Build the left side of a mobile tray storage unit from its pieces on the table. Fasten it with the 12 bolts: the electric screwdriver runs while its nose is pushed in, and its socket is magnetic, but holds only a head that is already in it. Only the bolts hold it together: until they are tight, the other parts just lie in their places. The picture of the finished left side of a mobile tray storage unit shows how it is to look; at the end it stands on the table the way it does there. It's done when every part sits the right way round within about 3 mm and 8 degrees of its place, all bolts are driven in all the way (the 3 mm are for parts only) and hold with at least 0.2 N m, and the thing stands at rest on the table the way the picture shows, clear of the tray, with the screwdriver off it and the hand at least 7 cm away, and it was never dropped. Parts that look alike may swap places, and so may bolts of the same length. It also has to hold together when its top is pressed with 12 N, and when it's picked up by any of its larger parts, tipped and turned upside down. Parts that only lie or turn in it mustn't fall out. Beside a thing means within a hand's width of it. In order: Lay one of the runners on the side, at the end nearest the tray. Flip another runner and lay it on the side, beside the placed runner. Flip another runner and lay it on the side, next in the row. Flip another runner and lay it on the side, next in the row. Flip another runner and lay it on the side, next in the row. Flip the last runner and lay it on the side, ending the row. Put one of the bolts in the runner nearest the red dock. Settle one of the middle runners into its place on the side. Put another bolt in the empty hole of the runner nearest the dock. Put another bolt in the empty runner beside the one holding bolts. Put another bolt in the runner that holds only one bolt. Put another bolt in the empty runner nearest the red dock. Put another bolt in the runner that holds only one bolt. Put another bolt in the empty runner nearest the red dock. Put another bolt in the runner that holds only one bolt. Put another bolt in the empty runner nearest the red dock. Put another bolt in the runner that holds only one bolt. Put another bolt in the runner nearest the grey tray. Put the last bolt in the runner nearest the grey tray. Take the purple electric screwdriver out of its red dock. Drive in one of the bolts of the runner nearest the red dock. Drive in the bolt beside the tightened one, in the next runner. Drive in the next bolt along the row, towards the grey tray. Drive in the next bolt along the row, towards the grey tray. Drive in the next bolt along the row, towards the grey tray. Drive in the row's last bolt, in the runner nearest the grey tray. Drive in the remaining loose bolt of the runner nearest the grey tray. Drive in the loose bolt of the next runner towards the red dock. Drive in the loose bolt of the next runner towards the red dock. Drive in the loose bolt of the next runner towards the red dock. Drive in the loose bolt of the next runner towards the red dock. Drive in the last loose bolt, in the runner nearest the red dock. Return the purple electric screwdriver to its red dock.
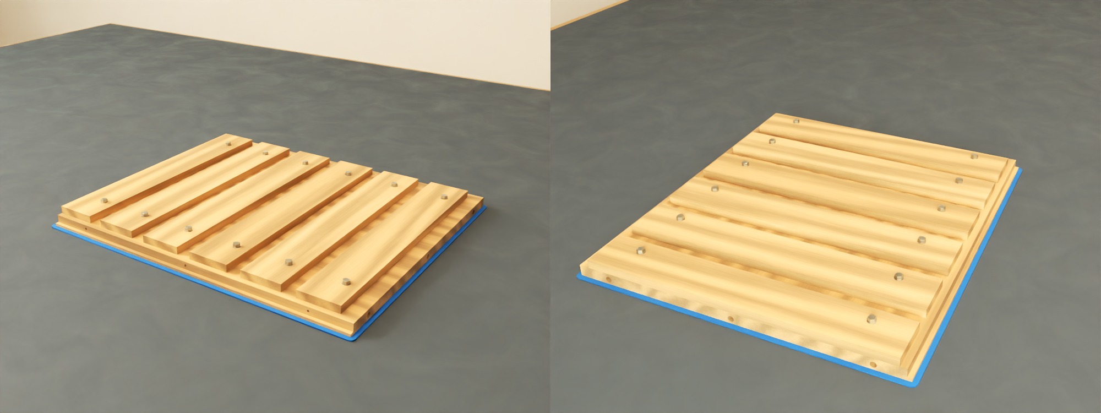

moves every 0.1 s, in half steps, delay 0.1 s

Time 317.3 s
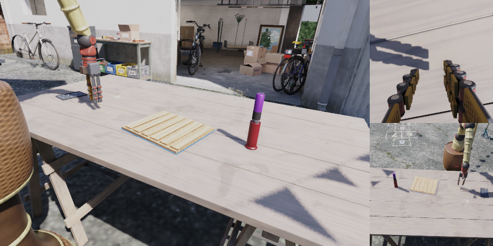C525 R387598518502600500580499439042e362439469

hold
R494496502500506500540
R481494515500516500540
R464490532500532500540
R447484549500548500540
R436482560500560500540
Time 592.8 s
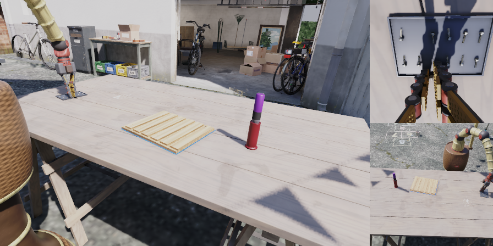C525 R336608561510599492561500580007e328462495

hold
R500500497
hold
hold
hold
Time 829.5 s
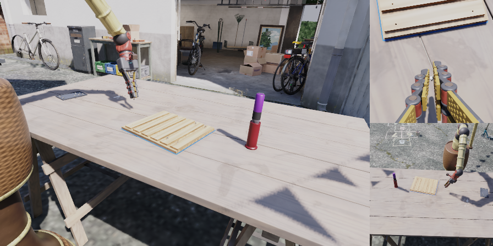C525 R441590513525591466427494432006e380454473

R596496460488506489500
R594496457488506489500
R590492458488506489500
R587492458488506489500
R587498458488506489500
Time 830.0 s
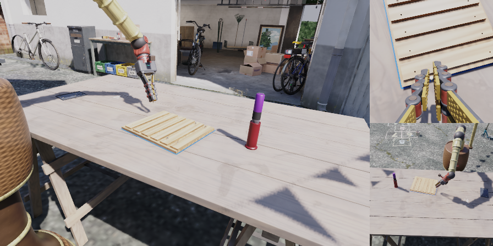C525 R463589504529585456422494437006e392464472

R584506460488506489500
R573512463491504492500
R563516467493502495500
R556522467496500495500
R548526471
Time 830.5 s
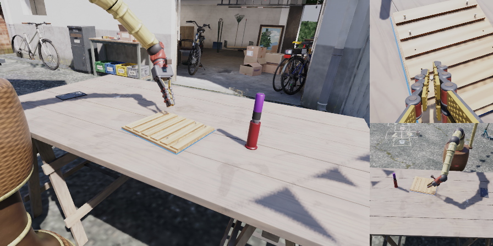C525 R486592493531578446419493442006e402476470

R539524478
R527516486
R512506493
hold
hold
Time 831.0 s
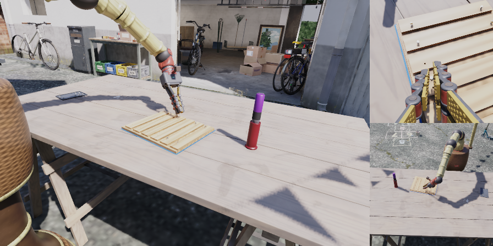C525 R496598488532577446419493442006e408484467

hold
hold
hold
R497496500
hold
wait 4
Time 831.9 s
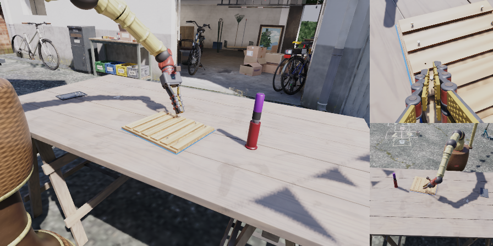C525 R496597488533577446419494442006e407484467

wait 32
R497496497
R508498491
R520500481
R531502475
R533502473
R525502480
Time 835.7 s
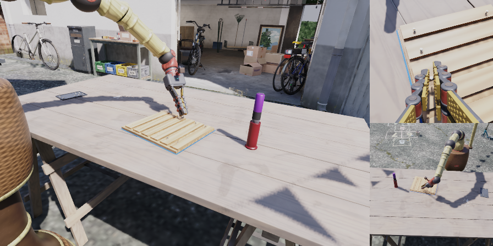C525 R501599484532577446419493442006e410486466

R513504484
R504506492
R499504498
R497500500
hold
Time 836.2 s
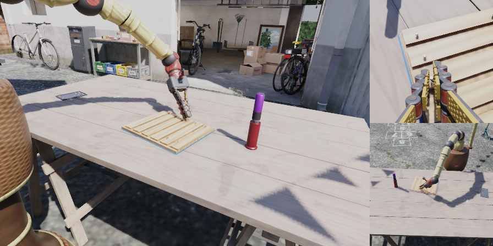C525 R505601482533577446419494442006e412489464

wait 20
R496496498
R496498498
R494500499
hold
R496498498
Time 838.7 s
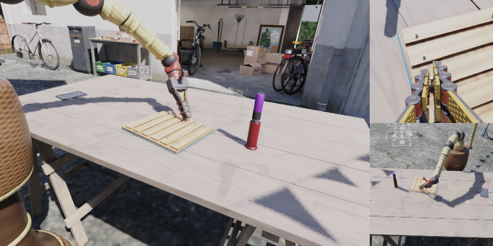C525 R504601482533577446419494442006e412490464

R496498498
R496500498
hold
R497500497
hold
R497496500
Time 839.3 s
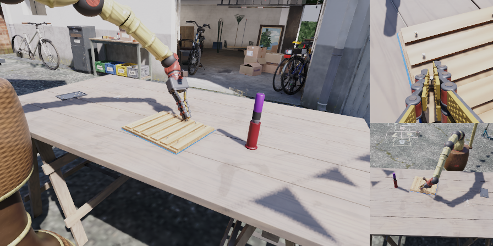C525 R504602482533577446419494442006e412490464

R497496497
hold
hold
hold
hold
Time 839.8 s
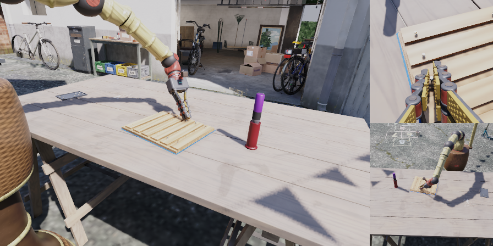C525 R504602481533577446419494442006e412490464

hold
hold
hold
hold
hold
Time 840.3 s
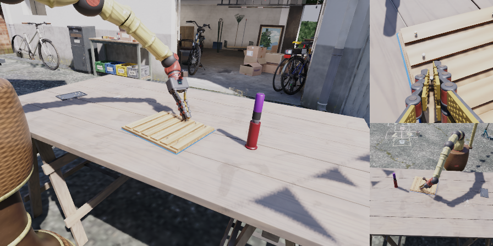C525 R504602481533577446419494442006e412490464

hold
hold
hold
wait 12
R499492498
R499490498
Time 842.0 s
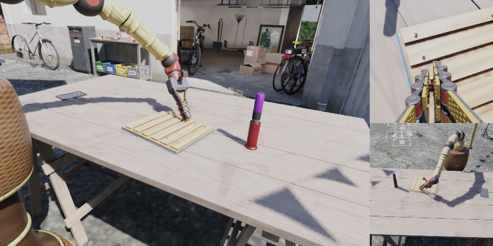C525 R504602481533577446419494442006e412490464

hold
hold
R497498500
hold
R497500500
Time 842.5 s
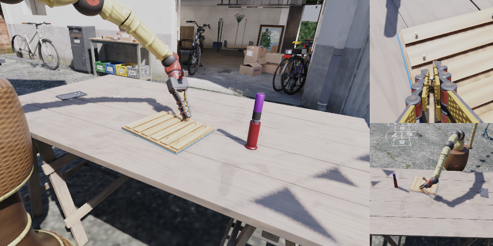C525 R504601481533577446419494442006e412489464

hold
R497498497
R497500497
hold
R496502498
R496496498
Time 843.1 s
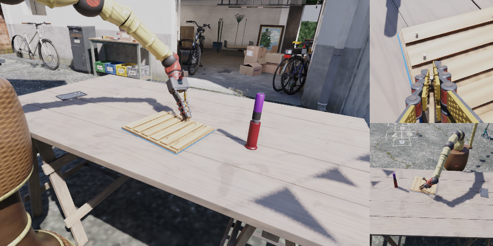C525 R504602482533577446419494442006e412490464

hold
hold
hold
hold
hold
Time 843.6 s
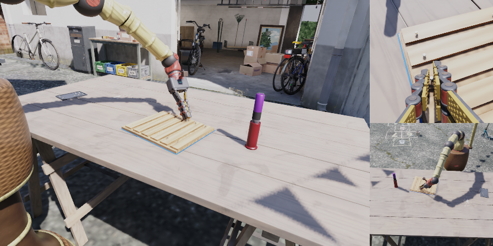C525 R504602482533577446419494442006e412490464

hold
hold
hold
hold
hold
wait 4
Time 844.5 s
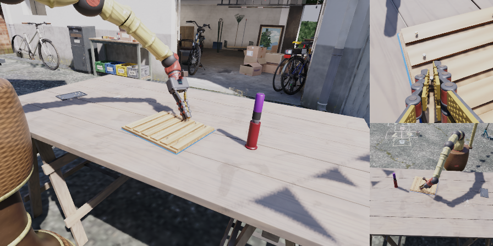C525 R504602482533577446419494442006e412490464

hold
hold
hold
hold
hold
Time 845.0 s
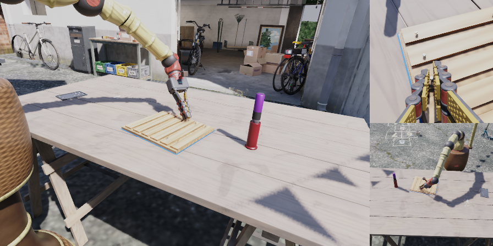C525 R504602482533577446419494442006e412490464

hold
hold
hold
R497494497
R496492495
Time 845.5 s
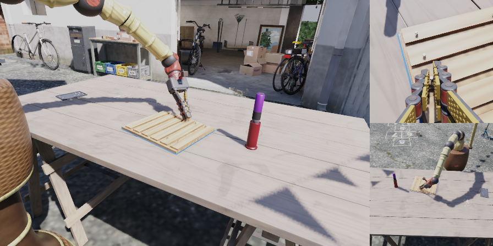C525 R504602482533577446419494442006e412490464

hold
R495492497
hold
R496496498
R497500500
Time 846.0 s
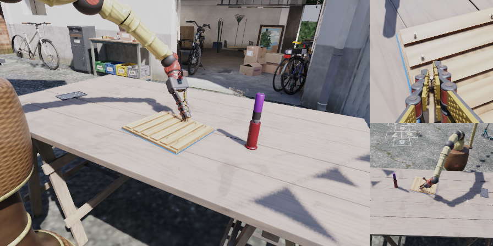C525 R504601481533577446419494442006e412489464

R499500498
R499500498
hold
R499500498
hold
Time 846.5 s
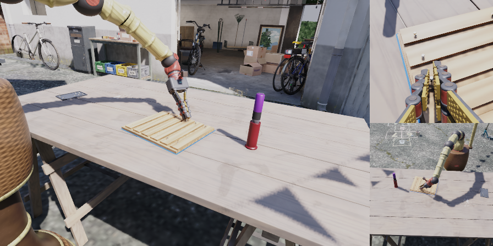C525 R504602481533577446419494442006e412489464

R497496500
hold
hold
hold
hold
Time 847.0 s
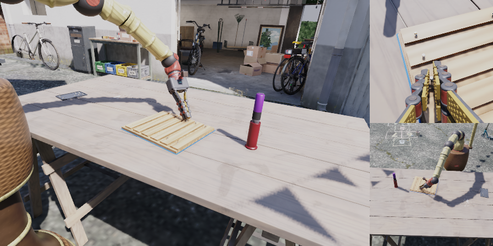C525 R504602481533577446419494442006e412490464

R497496497
hold
hold
hold
hold
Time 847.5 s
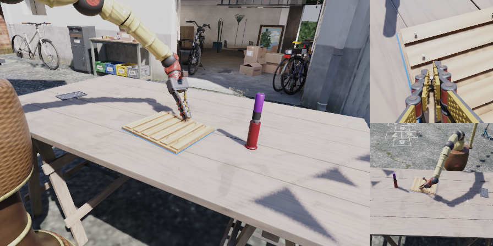C525 R504602481533577446419494442006e412489464

hold
hold
hold
hold
hold
hold
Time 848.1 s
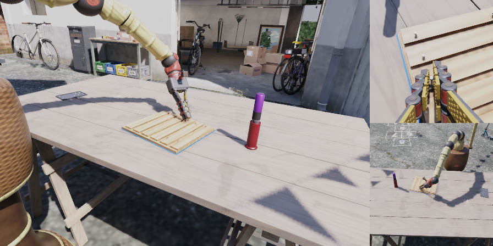C525 R504602481533577446419494442006e412489464

hold
hold
hold
hold
hold
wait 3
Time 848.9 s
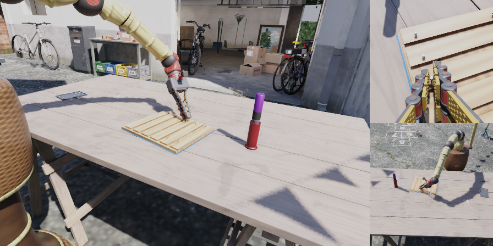C525 R504602481533577446419494442006e412489464

R499492498
hold
R499492498
R499494498
R499496498
hold
R497498497
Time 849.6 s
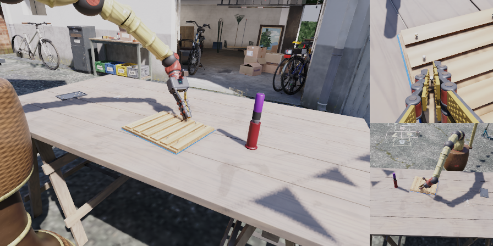C525 R505601481533577446419494442006e412489464

hold
R496498498
R497500500
hold
R497500500
R497502500
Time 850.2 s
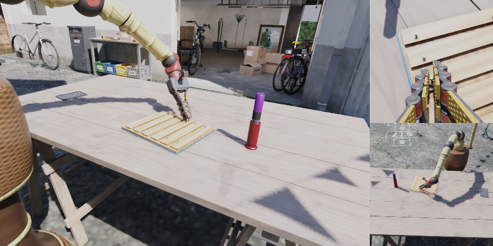C525 R505602481533577445419494442006e412490464

R496502501
R497496500
hold
hold
R496496498
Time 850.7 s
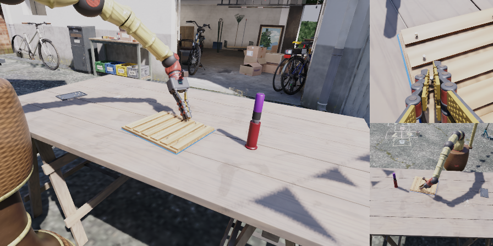C525 R505602481533577445419494442006e412490464

hold
hold
hold
hold
hold
hold
